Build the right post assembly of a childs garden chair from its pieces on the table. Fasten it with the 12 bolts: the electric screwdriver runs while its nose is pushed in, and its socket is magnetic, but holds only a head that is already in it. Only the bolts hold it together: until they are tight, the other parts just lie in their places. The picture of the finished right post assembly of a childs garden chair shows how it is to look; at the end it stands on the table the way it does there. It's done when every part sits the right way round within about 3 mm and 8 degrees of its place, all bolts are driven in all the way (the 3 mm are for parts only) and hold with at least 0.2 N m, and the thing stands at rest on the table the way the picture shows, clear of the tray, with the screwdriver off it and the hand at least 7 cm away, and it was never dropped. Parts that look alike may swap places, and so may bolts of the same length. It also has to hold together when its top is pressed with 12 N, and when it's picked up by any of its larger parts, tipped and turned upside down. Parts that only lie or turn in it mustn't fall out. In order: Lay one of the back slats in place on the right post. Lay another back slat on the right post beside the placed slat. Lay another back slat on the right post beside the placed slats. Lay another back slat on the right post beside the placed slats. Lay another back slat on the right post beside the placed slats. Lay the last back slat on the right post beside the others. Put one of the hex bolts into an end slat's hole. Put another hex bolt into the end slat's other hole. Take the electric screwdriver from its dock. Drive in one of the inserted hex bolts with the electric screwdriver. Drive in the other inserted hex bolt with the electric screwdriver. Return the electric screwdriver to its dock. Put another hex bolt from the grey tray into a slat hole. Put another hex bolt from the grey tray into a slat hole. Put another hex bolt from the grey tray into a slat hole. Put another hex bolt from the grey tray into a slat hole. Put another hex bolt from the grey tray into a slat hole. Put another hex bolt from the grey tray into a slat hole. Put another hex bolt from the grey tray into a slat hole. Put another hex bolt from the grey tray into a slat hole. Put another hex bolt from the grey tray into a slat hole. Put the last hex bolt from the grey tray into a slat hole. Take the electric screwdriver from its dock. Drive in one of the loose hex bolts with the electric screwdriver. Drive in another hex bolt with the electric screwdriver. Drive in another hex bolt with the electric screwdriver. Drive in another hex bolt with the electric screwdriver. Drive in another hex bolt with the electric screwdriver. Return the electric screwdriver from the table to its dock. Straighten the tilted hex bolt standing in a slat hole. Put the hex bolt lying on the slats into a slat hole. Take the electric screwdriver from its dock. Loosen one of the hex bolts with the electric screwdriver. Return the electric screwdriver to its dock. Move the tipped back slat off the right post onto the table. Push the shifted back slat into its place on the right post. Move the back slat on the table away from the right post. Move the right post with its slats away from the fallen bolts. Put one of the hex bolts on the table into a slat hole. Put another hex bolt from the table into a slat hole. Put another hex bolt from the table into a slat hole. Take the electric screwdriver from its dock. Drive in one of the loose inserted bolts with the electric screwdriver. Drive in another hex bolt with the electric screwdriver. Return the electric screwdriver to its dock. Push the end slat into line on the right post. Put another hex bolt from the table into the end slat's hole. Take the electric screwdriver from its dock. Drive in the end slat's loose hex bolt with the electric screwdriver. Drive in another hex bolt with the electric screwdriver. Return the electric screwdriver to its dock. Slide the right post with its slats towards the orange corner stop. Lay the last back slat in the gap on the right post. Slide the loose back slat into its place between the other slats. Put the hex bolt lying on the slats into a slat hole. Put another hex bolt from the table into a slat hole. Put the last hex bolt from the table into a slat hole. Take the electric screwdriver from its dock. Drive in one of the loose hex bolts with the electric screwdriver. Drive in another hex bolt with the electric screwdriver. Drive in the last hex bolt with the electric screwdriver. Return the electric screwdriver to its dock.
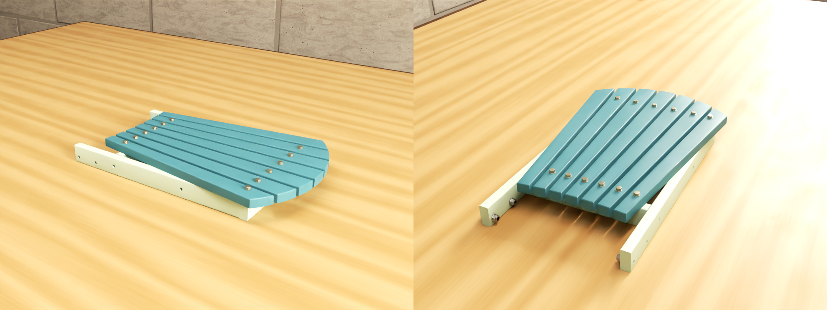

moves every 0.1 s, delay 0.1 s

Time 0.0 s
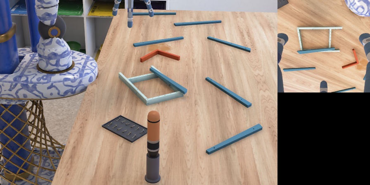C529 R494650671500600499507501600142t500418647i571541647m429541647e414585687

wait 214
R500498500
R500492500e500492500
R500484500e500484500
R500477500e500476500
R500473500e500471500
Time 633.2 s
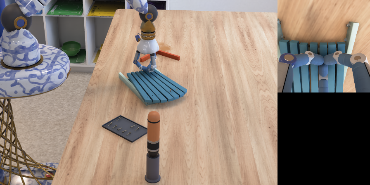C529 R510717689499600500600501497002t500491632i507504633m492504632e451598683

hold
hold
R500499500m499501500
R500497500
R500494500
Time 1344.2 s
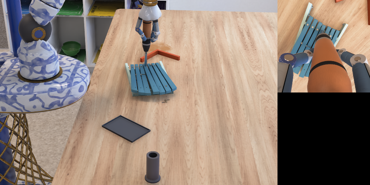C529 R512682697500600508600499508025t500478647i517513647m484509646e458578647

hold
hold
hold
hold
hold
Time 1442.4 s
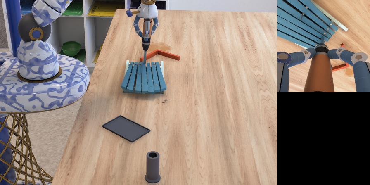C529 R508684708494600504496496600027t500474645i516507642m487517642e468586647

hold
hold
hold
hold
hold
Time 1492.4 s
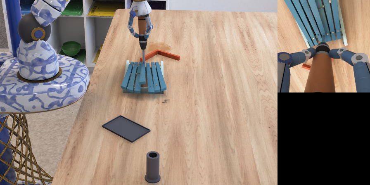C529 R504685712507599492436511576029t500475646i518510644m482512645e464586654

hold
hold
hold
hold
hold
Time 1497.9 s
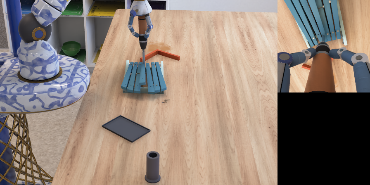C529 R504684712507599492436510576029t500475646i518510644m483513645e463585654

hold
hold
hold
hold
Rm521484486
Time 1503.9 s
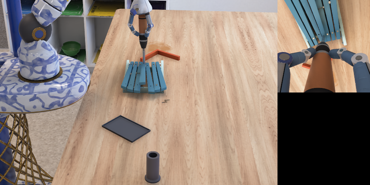C529 R504683712506600493436509576029t500474646i517510644m483512645e463585653

hold
hold
Rm519483486
Rt500522489
hold
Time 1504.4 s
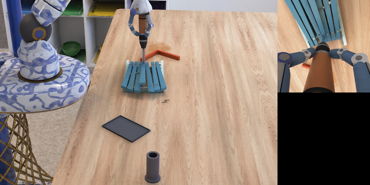C529 R504683712506600493436509576029t500474646i517510644m482512645e463585654

hold
hold
Ri481485486
hold
Ri481486487
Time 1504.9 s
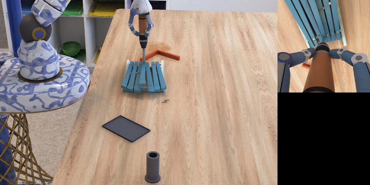C529 R504683712506600493436509576029t500474646i518510644m483512644e463585653

Rm519484487
hold
hold
Rm518484488
R499498500
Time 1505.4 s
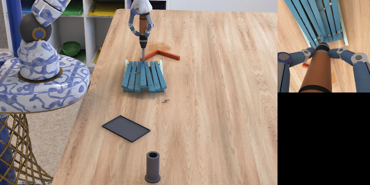C529 R504683712506600493436509576029t500473646i518509644m483511644e463585653

hold
hold
Rt500524489
hold
hold
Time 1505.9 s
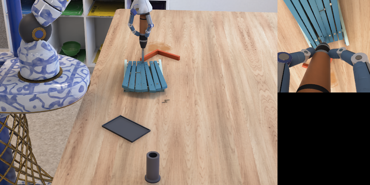C529 R504683712506600493436509576029t500473646i518509644m483511644e463585653

Rt500524488
Ri481488488
hold
hold
hold
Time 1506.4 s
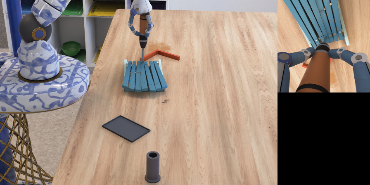C529 R504683712506600493436509576029t500473646i517509644m483511644e463585653

hold
hold
Ri482487488
hold
hold
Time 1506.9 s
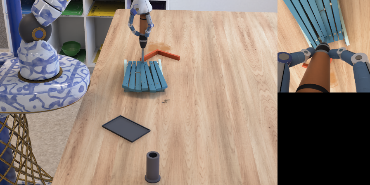C529 R504683712506600493436509576029t500473646i517509644m482511644e463585653

hold
hold
hold
Rm518484488
hold
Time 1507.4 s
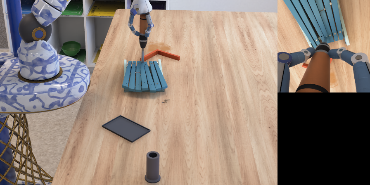C529 R504683712506600493436509576029t500473646i517509644m482511644e463585653

hold
Ri482487489
hold
hold
hold
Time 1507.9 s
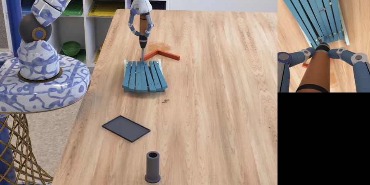C529 R504683712506600493436509576029t500473646i517509644m482511644e463585653

hold
R499499500
R499500500
R500501498501500500500i483487489
R501501497503500500500
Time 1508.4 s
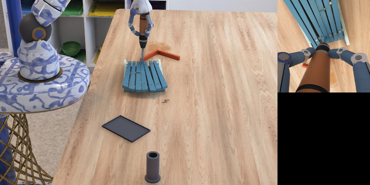C529 R504683712506600493436509576029t500473646i517509644m482511644e463585653

R501501496504500501500
R500501495504500501500
R500501494503500501500
R500500501499500500500m520484487
hold
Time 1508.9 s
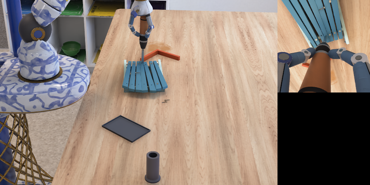C529 R505683710505600499436504577029t500474646i517509644m481511645e463583650

R500500503
hold
hold
hold
hold
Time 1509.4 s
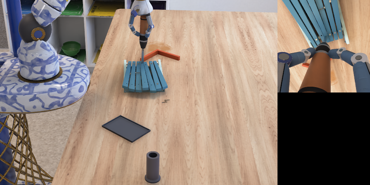C529 R505683711505600497436505577029t500474646i517509644m482511645e463584651

hold
hold
hold
hold
hold
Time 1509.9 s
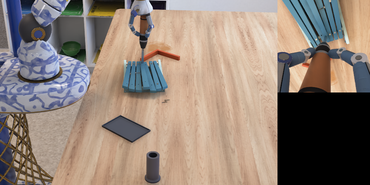C529 R505683711505600497436505577029t500474646i517509644m482511645e463584651

hold
hold
hold
hold
hold
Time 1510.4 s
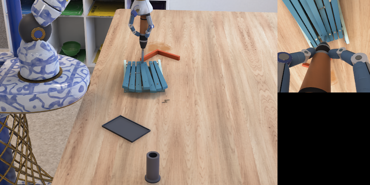C529 R505683711505600497436505577029t500474646i517509644m482511645e463584651

hold
hold
Rm520485487
hold
hold
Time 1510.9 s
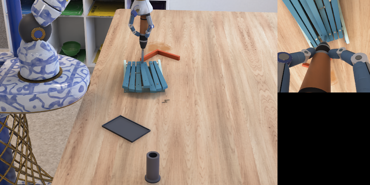C529 R505683711505600497436505577029t500474646i517509644m482511645e463584651

hold
hold
Ri483488490
hold
hold
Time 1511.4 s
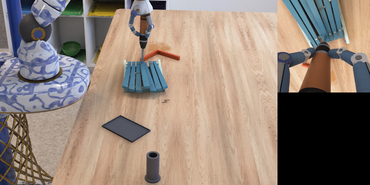C529 R505683711505600497436505577029t500474646i517509644m482511645e463584651

hold
hold
hold
hold
hold
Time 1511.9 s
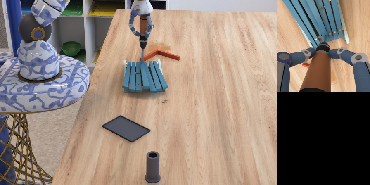C529 R505683711505600497436505577029t500474645i517509644m482511645e463584651

hold
hold
hold
hold
hold
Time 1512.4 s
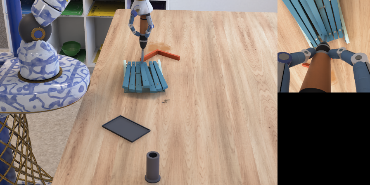C529 R504683711505600497436505577029t500474645i517509644m482512645e463584651

hold
hold
Rm521484486
hold
Ri483488490
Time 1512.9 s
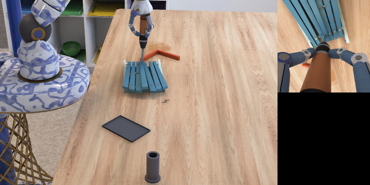C529 R504683711505600497436505577029t500474645i517509644m482512645e463584651

hold
Rt499523488
Rt499523488
hold
R499501499501500500500t499523489
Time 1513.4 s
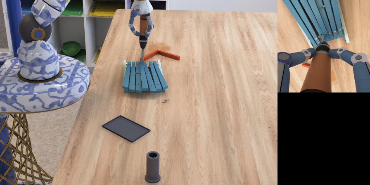C529 R504683711505600497436505577029t500475645i517509644m482512645e463584651

R499501498t499523489 B500501500
R499501497t499523489i482489490 B500502500
R500501497t499523489 B500504500
R500501495t499523489 B500506500
R499501493t499523489 B500507500
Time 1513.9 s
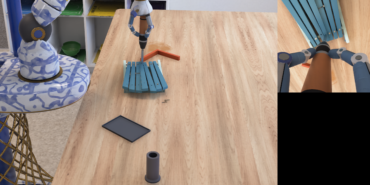C529 R504683711505600498436505577029t500475645i517510644m482512645e463583651

R499501492t499523489 B500508500
R499500490t499523489 B500509500
R499501489t499523489 B500511500
R498501488t499523489 B500512500
R498501487t499523489 B500513500
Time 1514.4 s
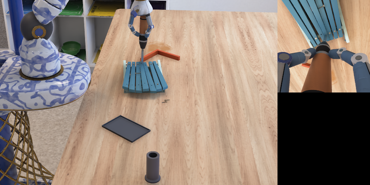C529 R504683711505600498436505577029t500475645i517510644m481512645e462581653

R498500486t499523489 B500514500
R498500485t499522489 B500515500
R498501485t499522489m522483485 B500516500
R498501484t499522489i483489490 B500516500
R498500483t499522489 B500516500
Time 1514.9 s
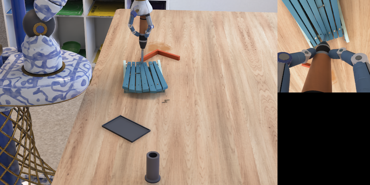C529 R504683711505600498436505577029t500475645i517510644m481512645e461578656

R498500482t499522489 B500517500
R498501482t499522489 B500518500
R498501483t499522489 B500518500
R498501483t499522489 B500517500
R498500483t499522489 B500517500
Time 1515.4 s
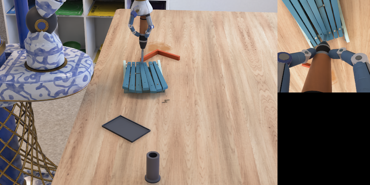C529 R504683711505600498436505577029t500475645i517510644m481512645e459575659

R498500483t499522489m523484485 B500517500
R497501483t499522489 B500517500
R498500484t499522489 B500517500
R498500485t499522489 B500516500
R498501485t499522489 B500515500
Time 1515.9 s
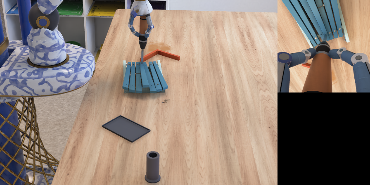C529 R504683711505600498436505577029t500475645i517510644m482513645e456572665

R498501486t499522489m523483484 B500514500
R498500487t499522489 B500513500
R499500488t499522489i483490490 B500512500
R499500489t499522489 B500511500
R499501490t499522489 B500510500
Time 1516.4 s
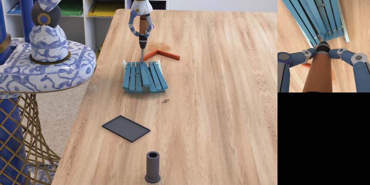C529 R504683711505600498436505577029t500475645i517510644m482513645e454571669

R499501492t499522490i483490491 B500509500
R499501493t499522490 B500507500
R499500494t499522490 B500506500
R499500495t499522490 B500504500
Rt499522490 B500503500
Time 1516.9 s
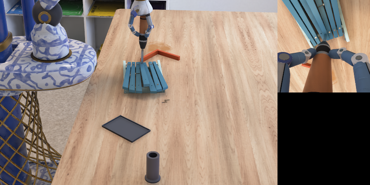C529 R504683711505600498436505577029t500475645i517510644m482513645e453570671

R500501499t499522490
Rt499521490
Rt499521490
Rt499521490
Rt499521490
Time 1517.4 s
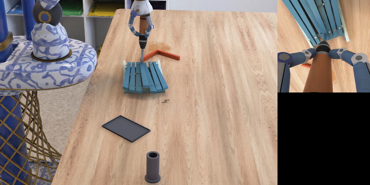C529 R504683711505600498436505577029t500475645i517510644m482513645e453570671

Rt499521490i483490491m524482483
Rt499521490
Rt499521490
Rt499521490
Rt499521490i482491491
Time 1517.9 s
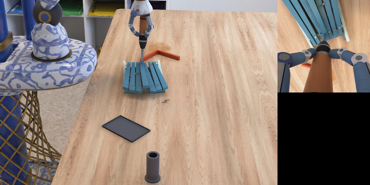C529 R504683711505600498436505577029t500475645i518510644m482513645e453570671

Rt499521490
R500499500t499521490
Rt499521490
R500499500t499521490
Rt499521490
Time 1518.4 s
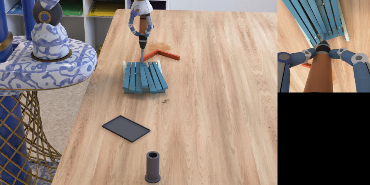C529 R504683711505600498436505577029t500476645i517510644m482513645e453570671

Rt499521490
Rt499521490
Rt499521490
Rt499521490
Rt499521490m524481482
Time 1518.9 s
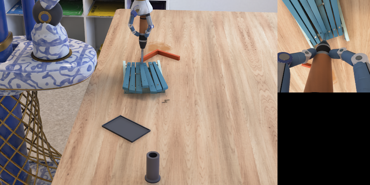C529 R504683711505600498436505577029t500476645i518510644m482513645e453570671

Rt499521490
Rt499521490
Rt499521490
Rt499521490
Rt499521490i482491491
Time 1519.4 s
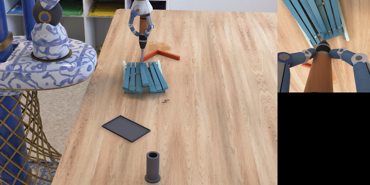C529 R504683711505600498436505577029t500476645i518510644m482513645e453570671

Rt499521490
Rt499521490
Rt499521490
Rt499521490
Rt499521490
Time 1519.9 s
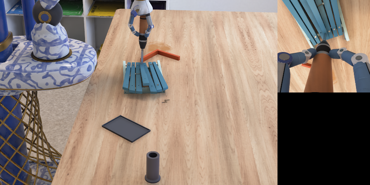C529 R504683711505600498436505577029t500476645i518511644m482513645e453570671

Rt499520490
Rt499520490
Rt499520490i482491490
Rt499520490
Rt499520490
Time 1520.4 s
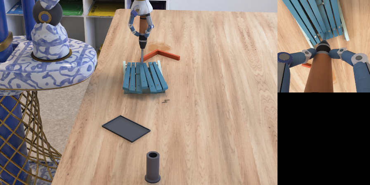C529 R504683711505600498436505577029t500476645i517511644m482513645e453570671

Rt499520491
Rt499520490
Rt499520490
Rt499520491
Rt499520491
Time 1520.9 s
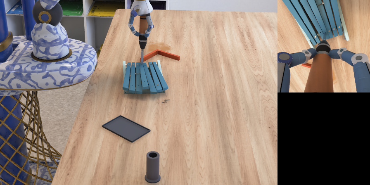C529 R504683711505600498436505577029t500476645i517511644m482513645e453570671

Rt499520491
Rt499520491m523482483
Rt499520490m525481481
Rt499520490
Rt499520490
